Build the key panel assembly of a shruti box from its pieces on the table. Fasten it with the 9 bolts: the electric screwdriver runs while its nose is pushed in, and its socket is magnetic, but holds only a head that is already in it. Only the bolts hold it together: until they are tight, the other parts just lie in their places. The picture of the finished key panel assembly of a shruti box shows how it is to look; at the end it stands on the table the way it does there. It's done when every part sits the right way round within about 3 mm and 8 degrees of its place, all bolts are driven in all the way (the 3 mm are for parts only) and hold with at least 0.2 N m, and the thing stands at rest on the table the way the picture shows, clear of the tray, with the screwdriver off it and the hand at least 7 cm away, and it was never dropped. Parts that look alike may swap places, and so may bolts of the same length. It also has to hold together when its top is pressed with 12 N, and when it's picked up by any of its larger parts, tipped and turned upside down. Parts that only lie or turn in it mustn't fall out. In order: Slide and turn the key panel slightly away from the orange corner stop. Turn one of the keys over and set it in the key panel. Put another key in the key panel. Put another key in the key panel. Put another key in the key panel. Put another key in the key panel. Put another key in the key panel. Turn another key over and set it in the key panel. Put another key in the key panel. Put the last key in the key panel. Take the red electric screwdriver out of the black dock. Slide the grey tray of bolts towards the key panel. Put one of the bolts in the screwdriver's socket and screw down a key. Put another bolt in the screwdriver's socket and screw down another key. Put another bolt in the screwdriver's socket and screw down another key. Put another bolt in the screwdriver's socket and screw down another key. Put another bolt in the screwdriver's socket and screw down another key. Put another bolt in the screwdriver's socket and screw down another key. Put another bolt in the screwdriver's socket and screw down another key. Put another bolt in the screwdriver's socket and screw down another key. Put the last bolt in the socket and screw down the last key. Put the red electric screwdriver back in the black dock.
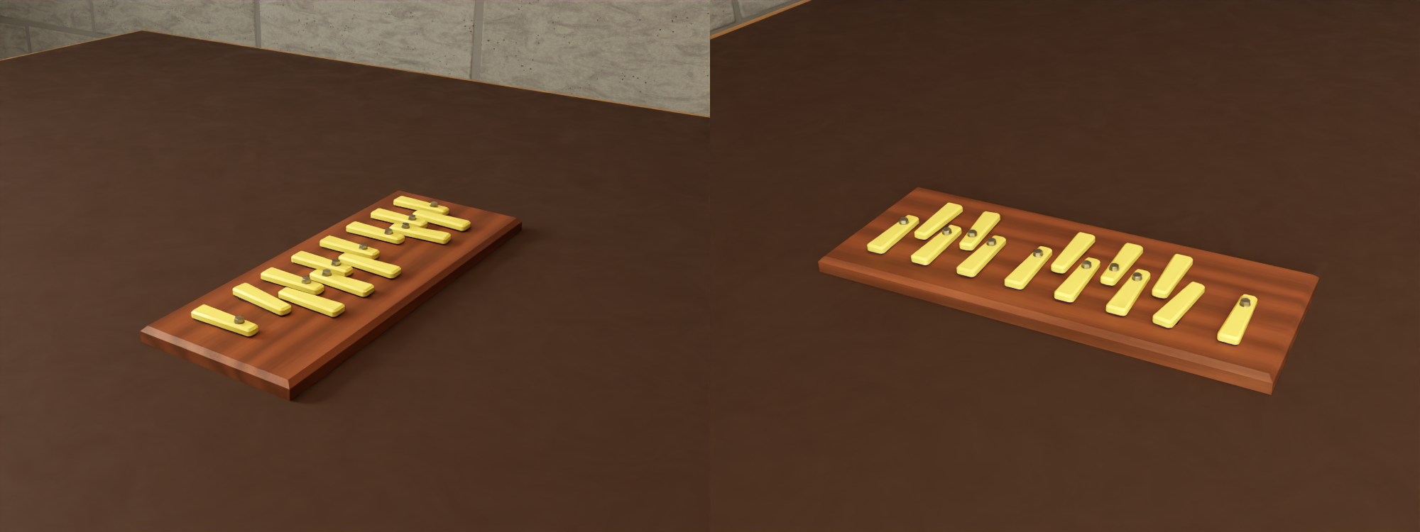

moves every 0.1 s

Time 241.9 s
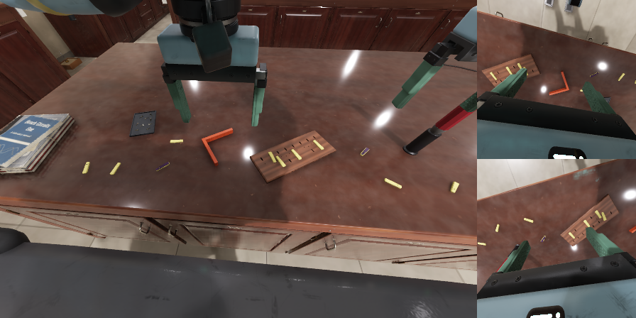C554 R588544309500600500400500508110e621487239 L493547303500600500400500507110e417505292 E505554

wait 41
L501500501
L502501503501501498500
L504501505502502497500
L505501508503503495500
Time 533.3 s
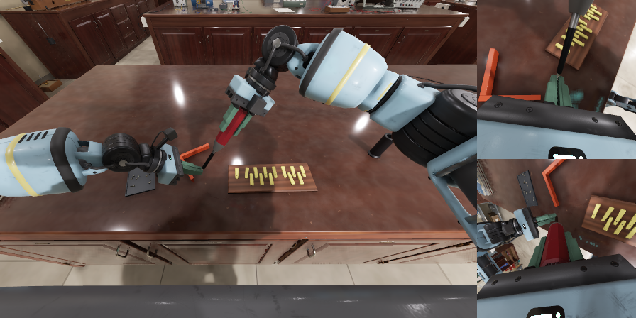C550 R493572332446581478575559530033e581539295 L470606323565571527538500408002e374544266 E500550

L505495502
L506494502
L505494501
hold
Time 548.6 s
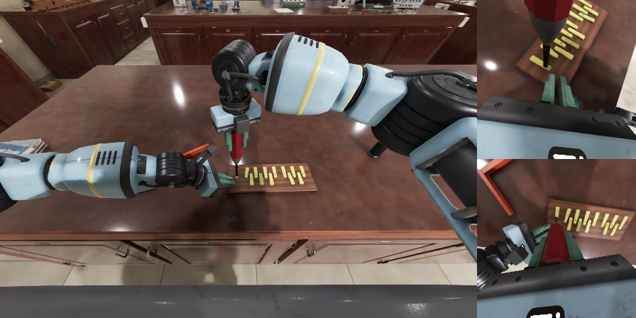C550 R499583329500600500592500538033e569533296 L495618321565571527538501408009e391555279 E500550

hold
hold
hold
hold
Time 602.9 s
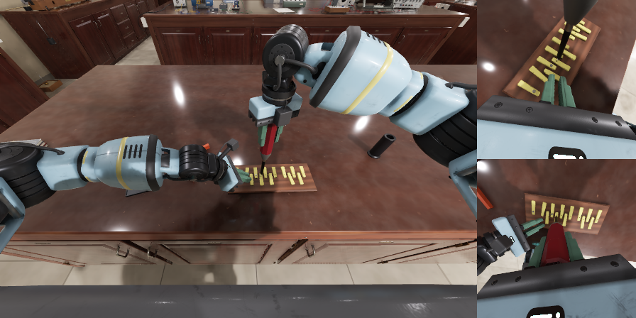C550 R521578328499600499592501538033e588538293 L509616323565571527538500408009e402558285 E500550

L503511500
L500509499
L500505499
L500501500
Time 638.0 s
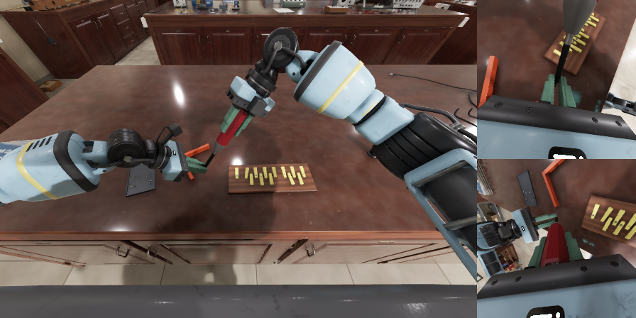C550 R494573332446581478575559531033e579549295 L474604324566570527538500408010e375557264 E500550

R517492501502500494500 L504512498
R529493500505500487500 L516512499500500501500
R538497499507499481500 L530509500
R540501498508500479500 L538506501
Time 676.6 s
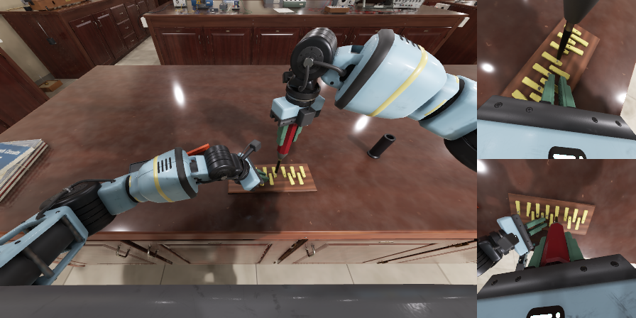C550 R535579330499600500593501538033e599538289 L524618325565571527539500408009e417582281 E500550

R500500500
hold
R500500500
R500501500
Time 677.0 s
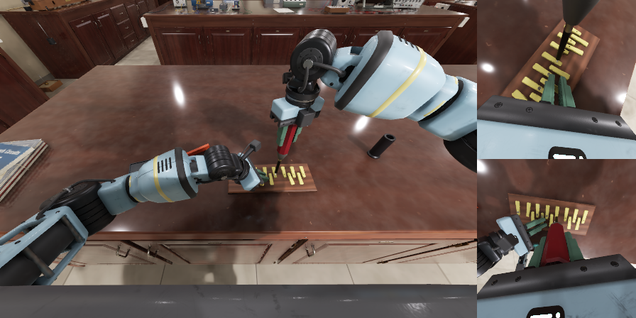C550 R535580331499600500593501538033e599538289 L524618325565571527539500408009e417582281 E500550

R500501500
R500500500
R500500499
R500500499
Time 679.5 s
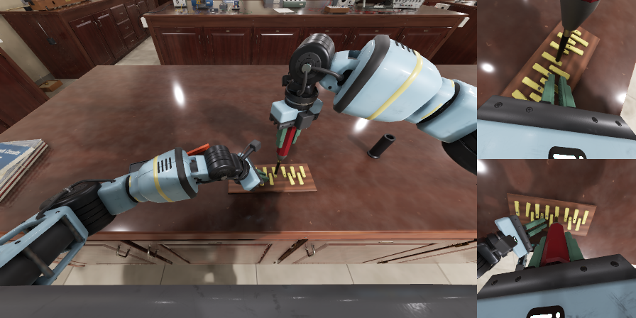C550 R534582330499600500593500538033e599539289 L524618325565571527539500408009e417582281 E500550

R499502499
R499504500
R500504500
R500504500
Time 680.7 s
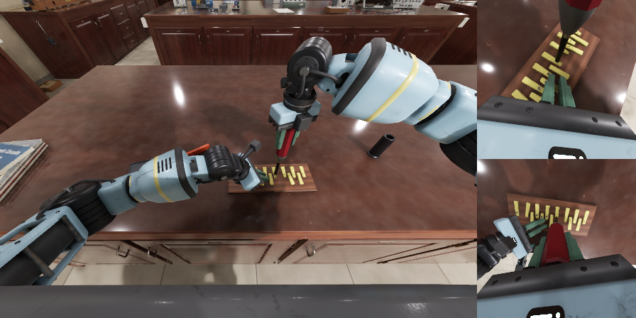C550 R534583330500600500593500538033e599539289 L524618326565571527539500408009e417582281 E500550

R500505500
hold
hold
hold
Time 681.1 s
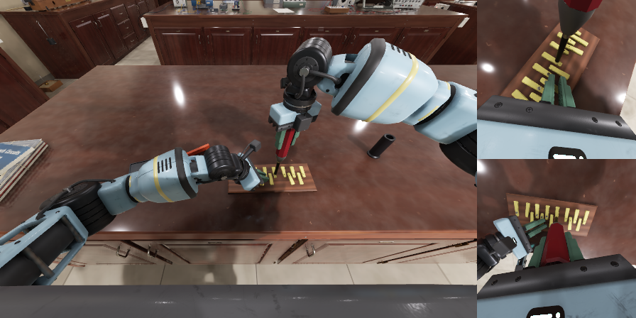C550 R534583330500600501592500538033e599539289 L524618326565571527539500408009e417582281 E500550

R500505500
hold
hold
hold
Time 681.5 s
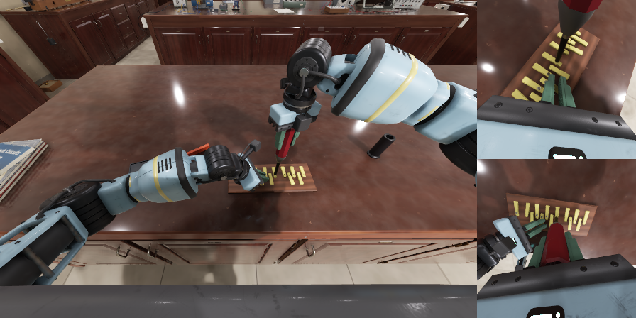C550 R534583330500600501592500538033e599540289 L524618326565571527539500408009e417582281 E500550

R500505500
hold
hold
hold
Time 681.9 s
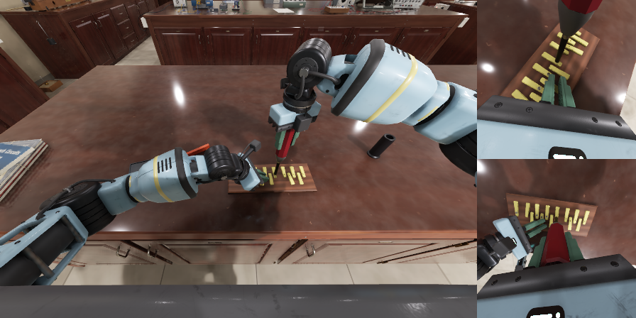C550 R534583330500600501592500538033e599540289 L524618326565571527539500408009e417582281 E500550

R501505500
hold
hold
R500505500
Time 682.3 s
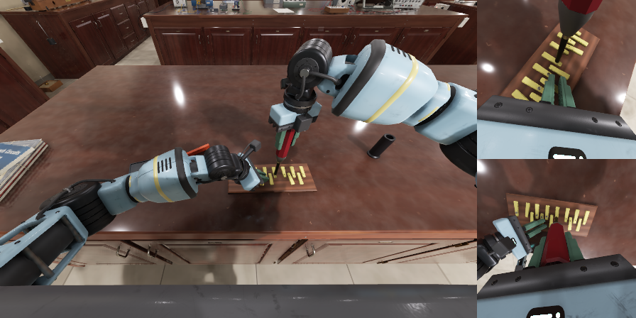C550 R534583330500600501592500538033e599540289 L524618326565571527539500408009e417582281 E500550

hold
hold
hold
hold
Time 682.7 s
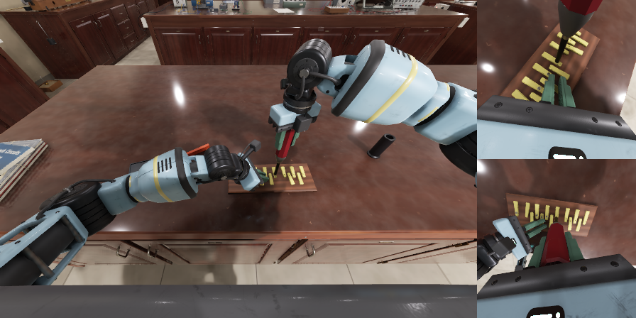C550 R534583330500600501592500538033e599540289 L524618326565571527539500408009e417582281 E500550

hold
hold
R500505500
hold
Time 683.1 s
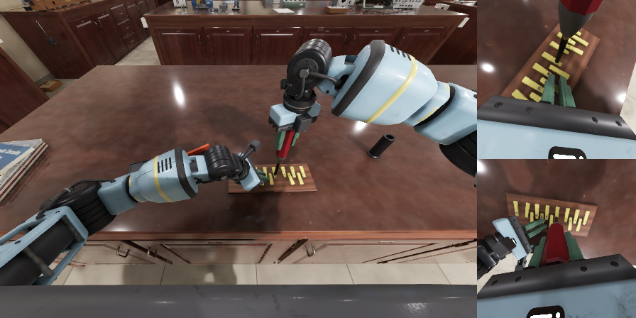C550 R534584330500600501592500538033e599540289 L524618326565571527539500408009e417582281 E500550

hold
R500505500
hold
hold
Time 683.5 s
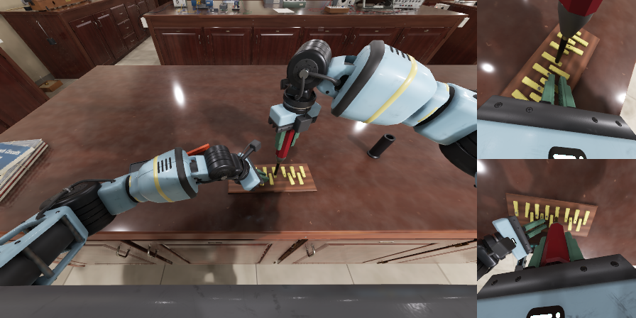C550 R534584330500600501593500538033e599540289 L524618326565571527539500408009e417582281 E500550

R500505500
hold
hold
R500505500
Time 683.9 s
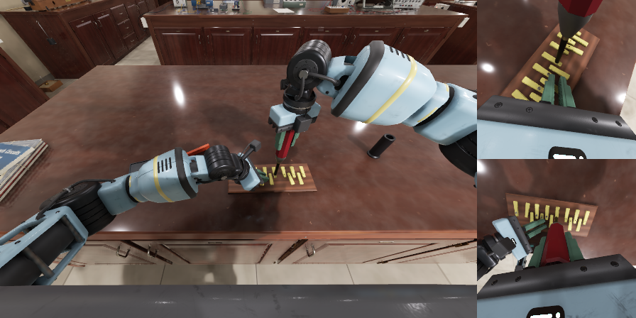C550 R534584330500600501593500538033e599540289 L524618326565571527539500408009e417582281 E500550

hold
hold
R500505500
hold
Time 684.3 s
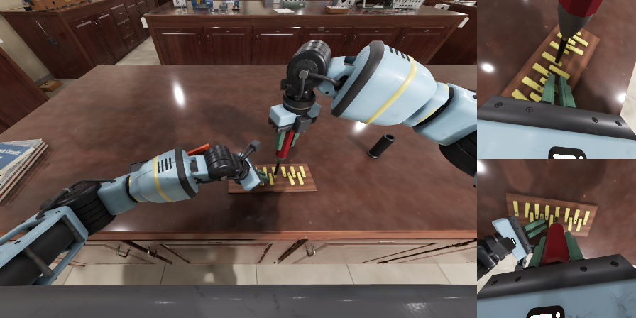C550 R534584330500600501592500538033e599540289 L524618326565571527539500408009e417582281 E500550

hold
hold
R500505500
hold
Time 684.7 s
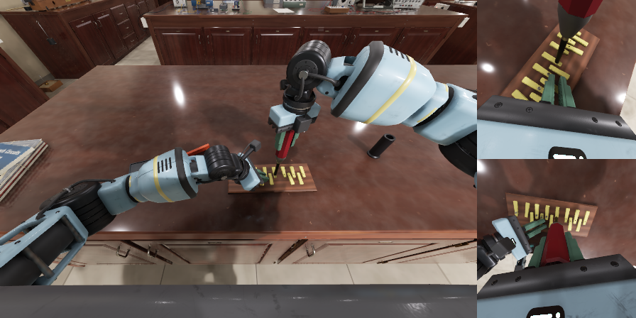C550 R534584330500600501592500538033e599540289 L524618326565571527539500408009e417582281 E500550

hold
hold
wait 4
Re497524500
hold
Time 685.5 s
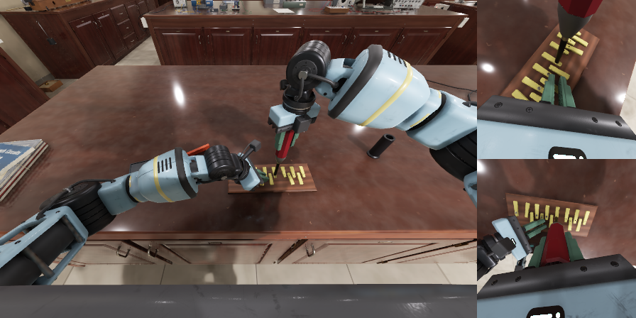C550 R534584330500600501592499538033e598544290 L524618326565571527539500408009e417583281 E500550

R501506501
hold
hold
hold
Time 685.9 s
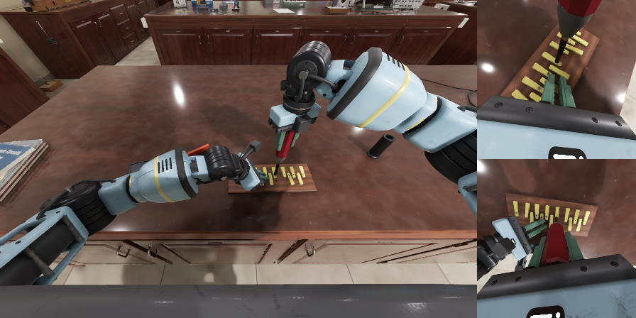C550 R534584331500600500592500538033e598546290 L524619326565571527539500408009e417583281 E500550

hold
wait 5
R500505500 L500501500500500500491
L499504500
R500503500 L498506500
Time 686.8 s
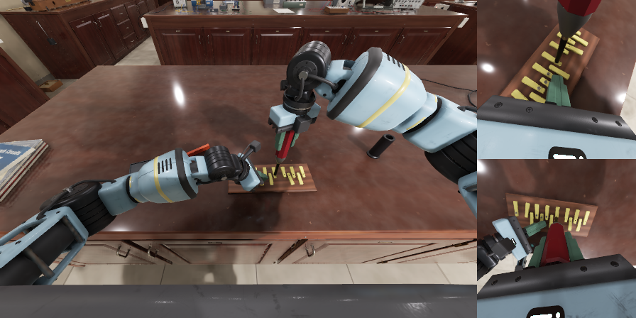C550 R534584331500600501592500538033e598546290 L524619325565571527539500408000e417583281 E500550

R500502500e501497500 L499506500
R500501500
R500500500e502492500 L500503501
R500498500
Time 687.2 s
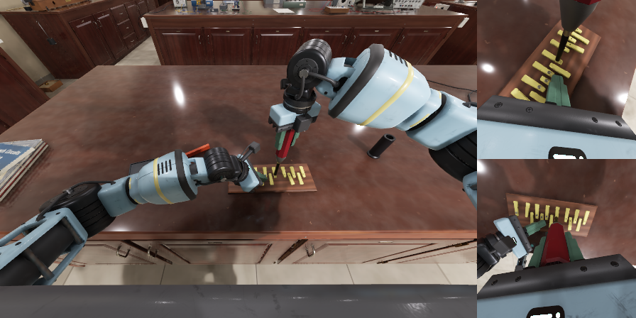C550 R534583330500600501592500538033e598543290 L524620325565571527539500408000e417583281 E500550

R500497500
R500494501
R501490501
R501489500 L500501500
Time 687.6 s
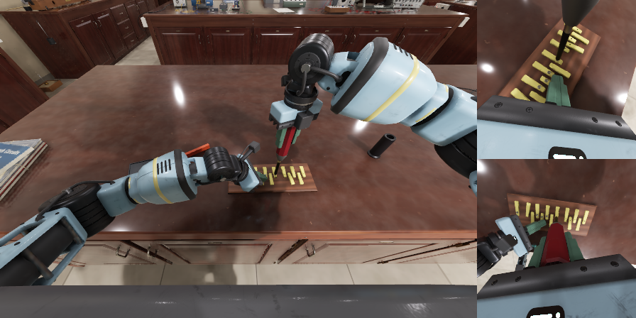C550 R534581330500600500593500538033e598541289 L524619325565571527539500408000e417583281 E500550

L499494500
L494487500500500502500
L482485500500501505500
R498496500 L468489500498502508523
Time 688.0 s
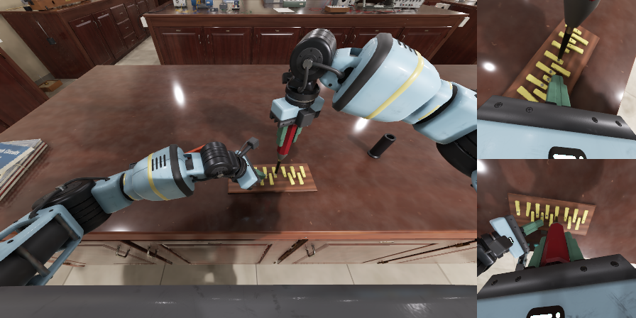C550 R534580330500600500593500538033e598541289 L520615325563573527538501408000e414580281 E500550

R495491500499500502500 L455494500497503511500
R488487501498500505500 L448498499497504513500
R475489501496500510500 L446499499497504514500e471477497
R462492502494500515500 L445499500497504514500
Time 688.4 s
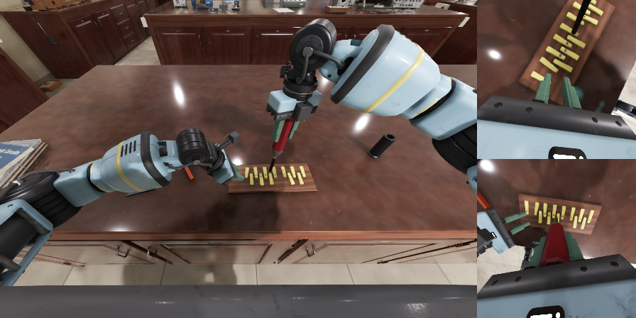C550 R529576331492600497592509538033e595540291 L499613325550584521533504406023e402572281 E500550

R453495502493500519500 L444500500496504515500
R450496502492500521500 L444500499496504515500
R452495502492500520500 L444500499496504514500
R458495502493500518500 L444500499496504514500
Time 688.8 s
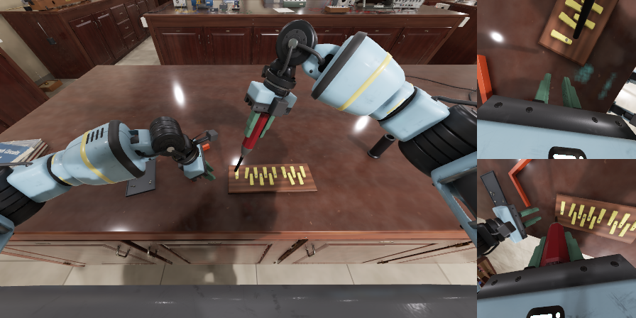C550 R508574331464592485585539535033e586546293 L475613325532594514527505404023e391564277 E500550

R465495502494500515500 L445500499495504514500
R472495502495500512500 L446500499495504513500
R479496501497500509500 L447501499495504513500e484486491
R486497500498500506500 L450501499496504512500
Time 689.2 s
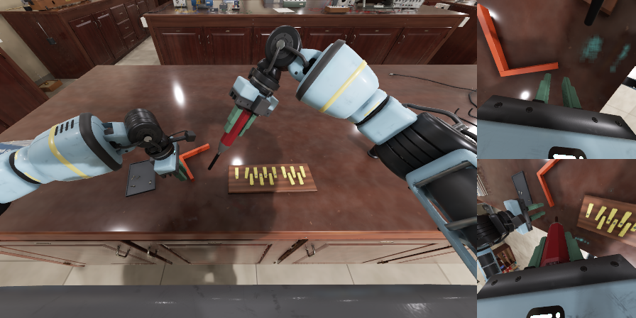C550 R495573332448582478576557531033e579550295 L451613324513599506520503402023e384558273 E500550

R494498500499500503500 L455501499497503510500
L459503499497503508500
L464506500497502506500
L469508500498501504500
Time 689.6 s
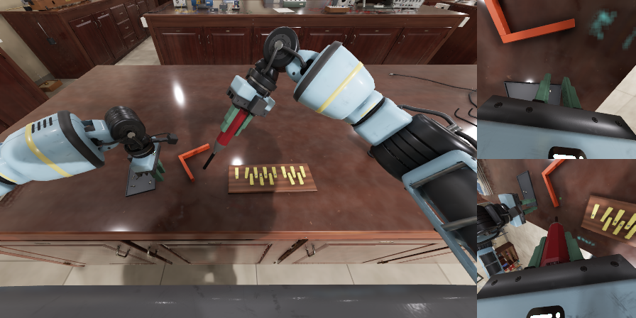C550 R494572332446581478575559531033e578550295 L433615324502600501515501401023e378556268 E500550

L474510500
L479510500
R500499500 L483509500
L486507500
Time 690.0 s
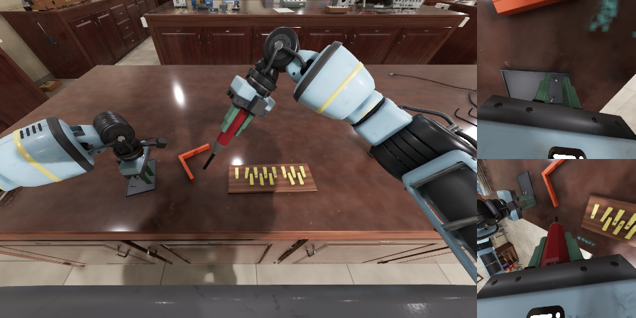C550 R494572332446581478575559531033e578550295 L423619324500600500515500401023e375556264 E500550

R500499500500500501500 L490505500
L493503500
hold
hold
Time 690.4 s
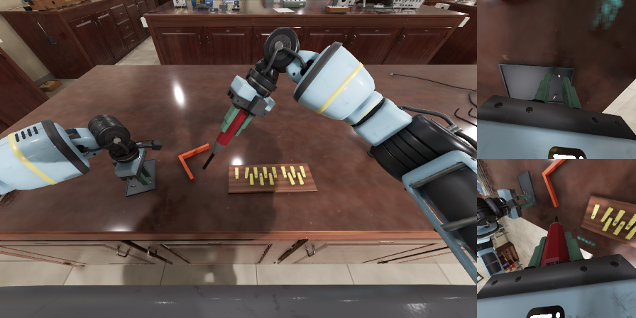C550 R494572332445581478575559531033e578550295 L420620324500600500515500401023e374556263 E500550

L500500500
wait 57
L500502500
L501505500
L501506500500499500500
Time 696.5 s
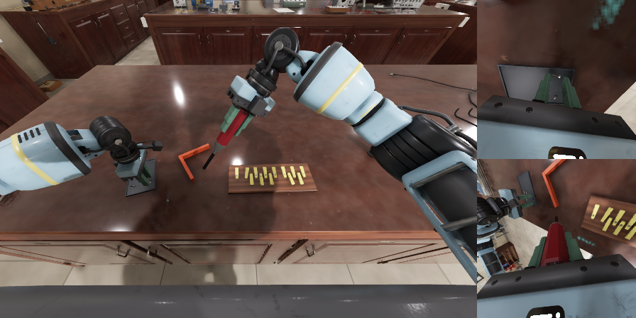C550 R494572332445581478575559531033e578550295 L420622324500600500515500401023e374557263 E500550

L501505500
L500505500
L500505500
L500505500
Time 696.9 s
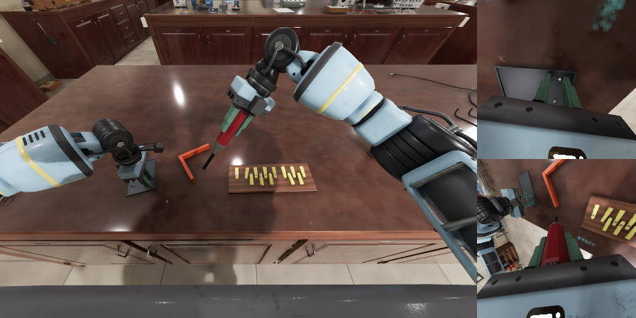C550 R494572332445581478575559531033e578550295 L420624324500600500516500401023e374558263 E500550

L500504499
L500503499
L500502500
L500503500
L500500500
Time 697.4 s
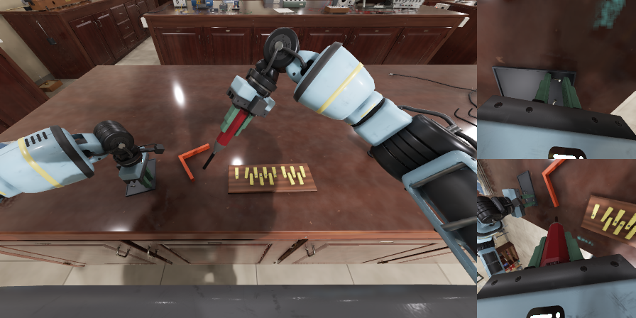C550 R494572332445581478575559531033e578550295 L420625324500600500516500401023e374558263 E500550

hold
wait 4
L500500500500500500497
hold
hold
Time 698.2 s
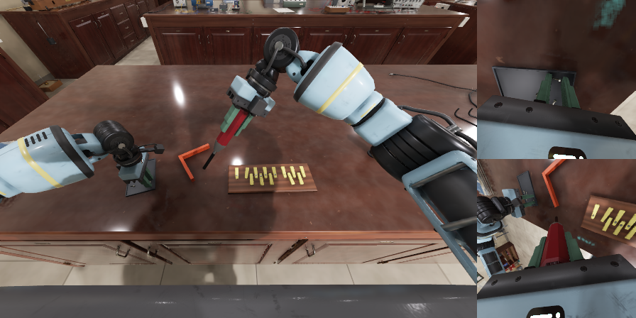C550 R494572332445581478575559531033e578550295 L420625324500600500516500401020e374558263 E500550

L500500500500500500497
hold
L500500500500500500497
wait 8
L499500500
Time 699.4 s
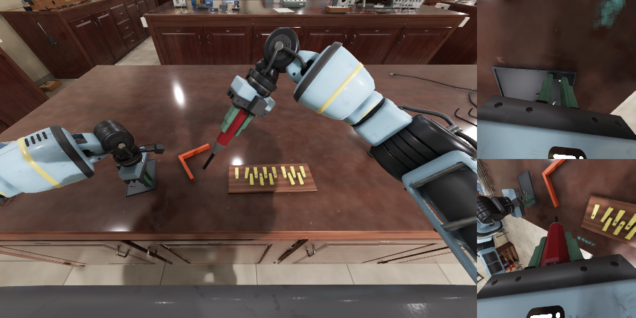C550 R494572332445581478575559531033e578550295 L420625324500600500516500401016e374558263 E500550

L497499500
L494499500
L493499500
L494500500
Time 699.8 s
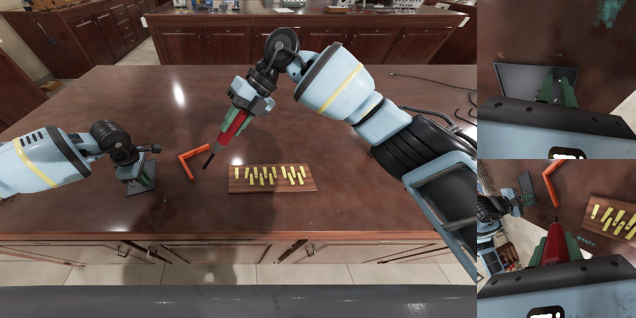C550 R494572332445581478575559531033e578550295 L418624324500600500516500401016e374558262 E500550

hold
L499500500500500500507
hold
hold
hold
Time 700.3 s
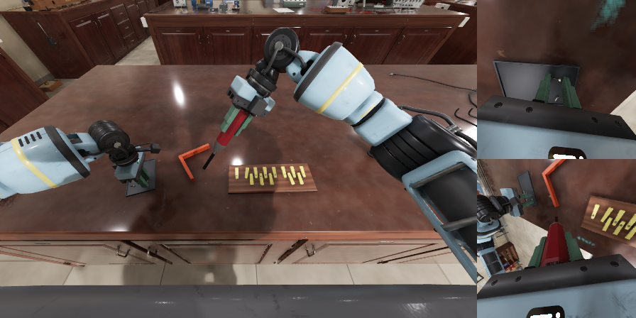C550 R494572332445581478575559531033e578550295 L417624324500600500516500401023e373558262 E500550

L500498500500501501500
L500494500500503500500
L500491500500508500500
L500493500500515500500
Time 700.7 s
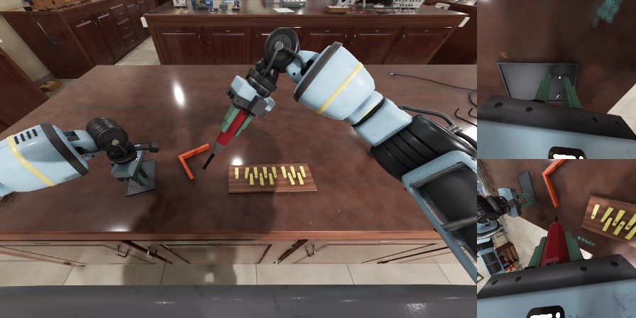C550 R494572332445581478575559531033e578550295 L417622324500600500510500401023e373557262 E500550

L501496501500522500497
L501498501500528500500
L501499501500533500497
L500499502500536500500
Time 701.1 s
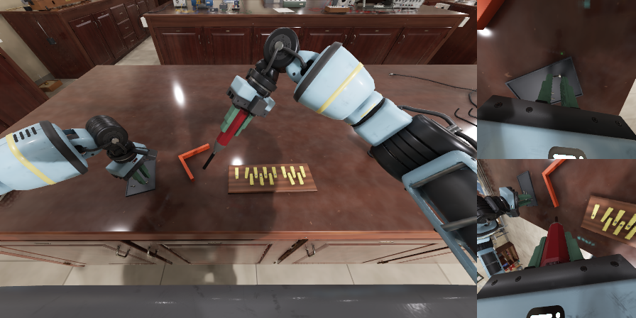C550 R494572332445581478575559531033e578550295 L418621324500600500464500407017e373556262 E500550

L500499502500536500497
L500499502500536500500
L500500501500535500497
L500500501500532500500e500495502
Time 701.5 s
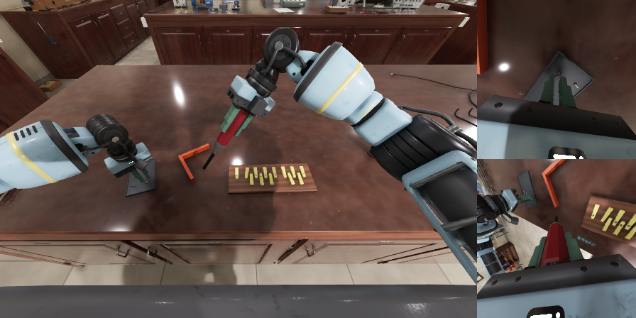C550 R494572332445581478575559531033e578550295 L418621325500600500422500438011e374556263 E500550

L501500501500529500500
L500499501500526500500
L500500500500522500500
L500500500500518500500
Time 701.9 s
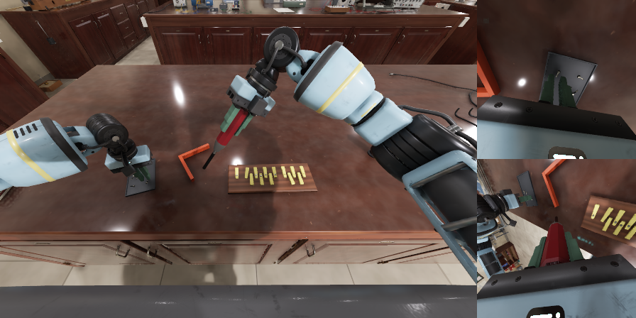C550 R494572332445581478575559531033e578550295 L418621325500600500405500470011e374554263 E500550

L500500500500514500500
L500499501500510500500
L500499501500507500500
L500500500
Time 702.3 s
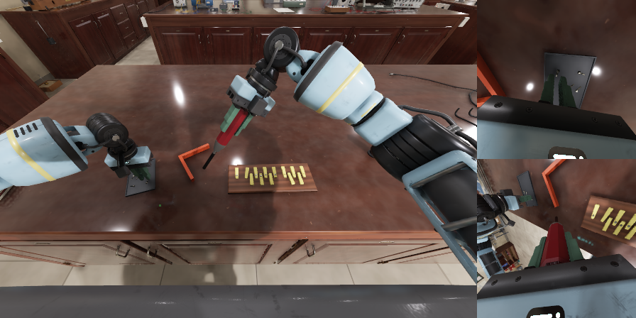C550 R494572332445581478575559531033e578550295 L418620326500600500401500484011e374554264 E500550

L500500499500501500500
hold
L500500500
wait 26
L500501500500499500500
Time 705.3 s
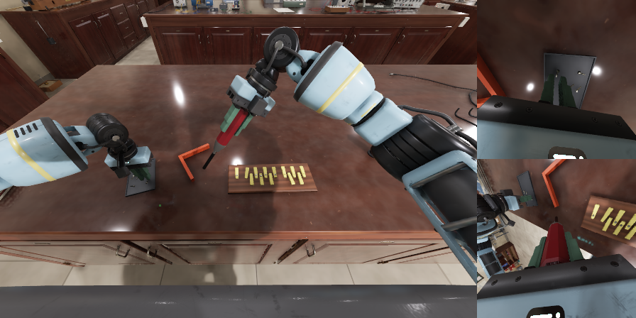C550 R494572332445581478575559531033e578550295 L418620326500600500401500484011e374554264 E500550

L500503500500498500500
L500505500500497500500
L500506500
L500505500500499500500
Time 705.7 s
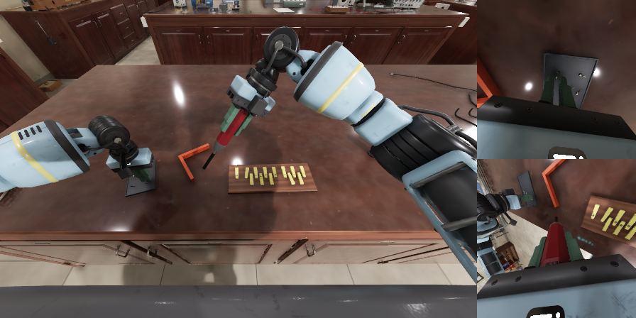C550 R494572332445581478575559531033e578550295 L418622326500600500402500481011e374555264 E500550

L500505500
L500505500
L500504500
L500503500
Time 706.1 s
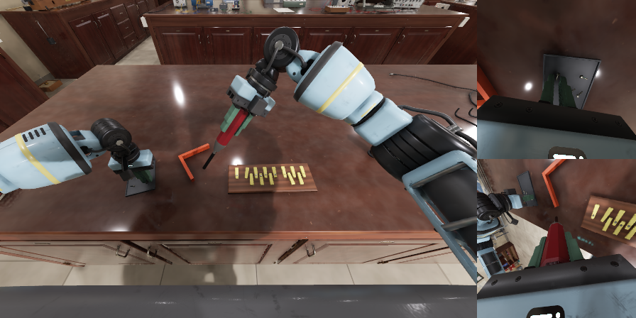C550 R494572332445581478575559531033e578550295 L418624326500600500402500481011e374556264 E500550

L500503500
L500500500
hold
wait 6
L500500500500500500489
